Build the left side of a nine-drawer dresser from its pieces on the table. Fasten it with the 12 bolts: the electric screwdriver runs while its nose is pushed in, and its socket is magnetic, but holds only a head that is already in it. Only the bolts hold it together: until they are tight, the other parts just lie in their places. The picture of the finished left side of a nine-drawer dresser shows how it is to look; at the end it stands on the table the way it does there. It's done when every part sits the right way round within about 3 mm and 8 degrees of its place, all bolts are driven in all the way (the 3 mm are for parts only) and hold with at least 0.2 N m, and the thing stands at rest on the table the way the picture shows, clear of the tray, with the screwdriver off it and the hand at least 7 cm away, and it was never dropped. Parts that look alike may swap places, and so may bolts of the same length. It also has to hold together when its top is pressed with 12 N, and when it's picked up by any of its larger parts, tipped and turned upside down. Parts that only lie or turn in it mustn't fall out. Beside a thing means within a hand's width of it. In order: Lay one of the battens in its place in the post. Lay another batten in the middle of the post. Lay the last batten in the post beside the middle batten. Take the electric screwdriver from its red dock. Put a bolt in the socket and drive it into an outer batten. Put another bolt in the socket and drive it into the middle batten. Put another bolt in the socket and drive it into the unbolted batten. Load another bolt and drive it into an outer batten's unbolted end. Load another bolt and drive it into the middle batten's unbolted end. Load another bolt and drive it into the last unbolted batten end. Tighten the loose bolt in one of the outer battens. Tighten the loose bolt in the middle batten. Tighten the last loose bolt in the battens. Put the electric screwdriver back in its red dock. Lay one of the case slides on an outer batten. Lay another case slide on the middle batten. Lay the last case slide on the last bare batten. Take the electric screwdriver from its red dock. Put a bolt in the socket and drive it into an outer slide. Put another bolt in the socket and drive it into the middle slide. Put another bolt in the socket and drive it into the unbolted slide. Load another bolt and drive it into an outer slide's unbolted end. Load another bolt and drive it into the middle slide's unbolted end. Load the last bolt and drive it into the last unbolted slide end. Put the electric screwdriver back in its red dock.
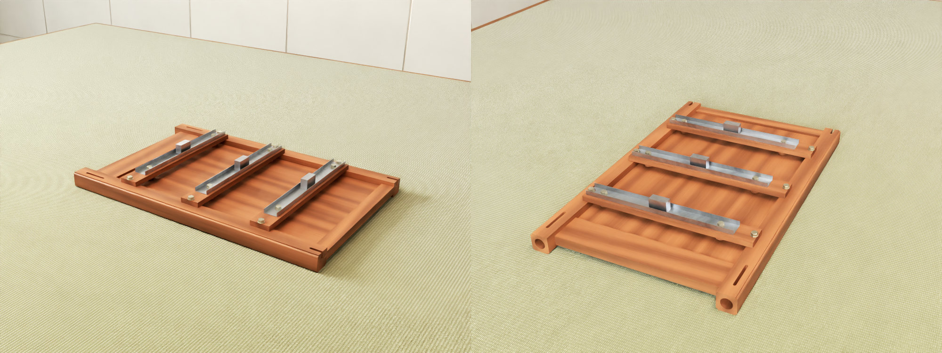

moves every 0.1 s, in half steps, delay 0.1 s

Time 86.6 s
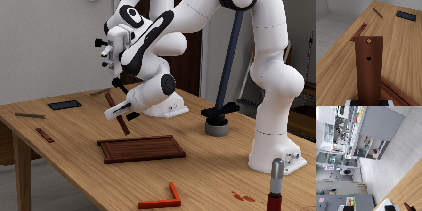C518 R451606713441534427508593536034e502532841 L465654695438557553562495578021e569540671

R463486512483522447500 L502528515468512488500
R465494512483524447500 L500528515469512486500
R467500513482526449500 L500528513469514486500
R465502512484528449500 L503528511470516487500
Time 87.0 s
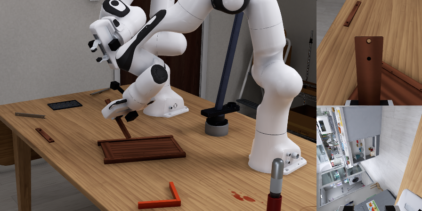C518 R443604715445547431550585518034e500533840 L465660698449574544570506571021e564542674

R463502512483528451500 L505528512470516487500
R464502514483530451500 L505528512471516485500
R466502515485532452500e499500496 L502526513473516486500
R467502513487534454500 L501526511473518486500
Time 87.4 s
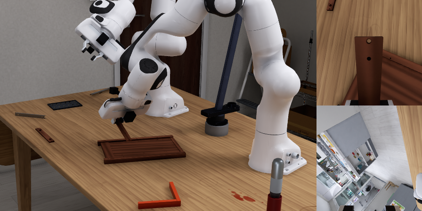C518 R436605718450560437579561495034e500532837 L466666700463587533579511560021e561544677

R466500515487536454500e485506523 L503526511475520486500
R466498515488538455500 L503524511475520484500
R466500517488540457500 L503524511476518482500
R466500517490542457500 L505526510476518482500
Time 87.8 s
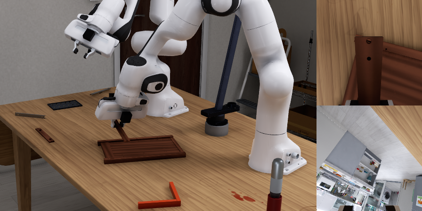C518 R428605721456571445589529466034e496533842 L466671703478595520588511545021e560546685

R466500517492544458500 L505528510478520483500
R467500513493544460500 L503528509479520481500
R467504513494546463500 L503530509480518482500
R467508513494546463500e486500492 L502532507484516485500
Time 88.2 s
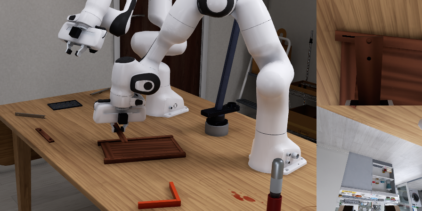C518 R420606724462580454577500437034e493534843 L467677705493600507595504530021e556550691

R467514513494548463500 L503532505489512488500
R464522514496550465500 L501530502492508491500
R465536512500550466500 L501522502495504496500
R464546514499550468500 L501516502
